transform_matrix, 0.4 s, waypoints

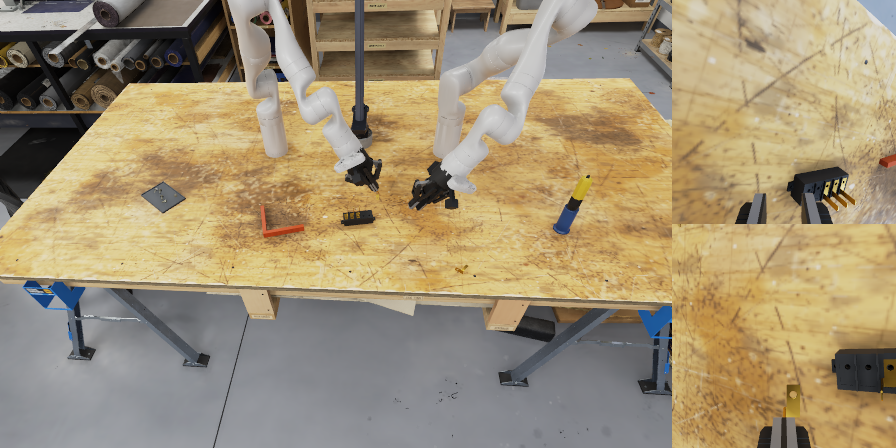R 413 59 138, -2 46 -89, 7 -88 -46, 0. L 495 194 142, 1 -54 -84, 32 -80 51, 22. Camera 1360 70 965, -68 -10 -73, -8 99 -5
right matrix: 0.997 0.069 -0.018 0.413 0.069 -0.884 0.463 0.059 0.016 -0.463 -0.886 0.138; gripper: 0.000
left matrix: 0.947 0.320 0.009 0.495 0.275 -0.797 -0.538 0.194 -0.165 0.512 -0.843 0.142; gripper: 0.022

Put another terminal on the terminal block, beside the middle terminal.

right matrix: 0.990 0.138 -0.038 0.421 0.142 -0.975 0.171 0.045 -0.014 -0.175 -0.985 0.127
left matrix: 0.790 0.613 0.009 0.563 0.592 -0.759 -0.272 0.249 -0.160 0.220 -0.962 0.120
